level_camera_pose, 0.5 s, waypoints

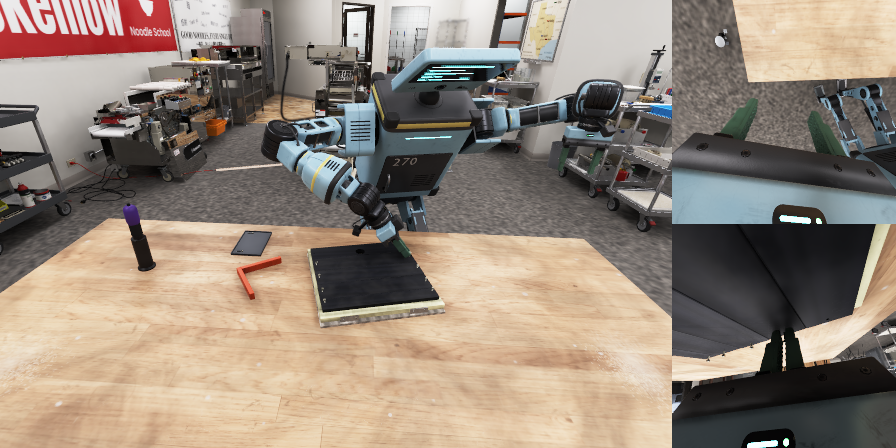R 211 545 854, 62 78 -5, 7 0 100, 6. L 742 337 1013, 0 100 0, -94 0 33, 71. Base. Camera 594, 0 47 88, 100 -1 0
R553636463562578495507500600006 L686584503500600500406500533071 B500500500

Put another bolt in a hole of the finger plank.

R553636463562578495507500600021
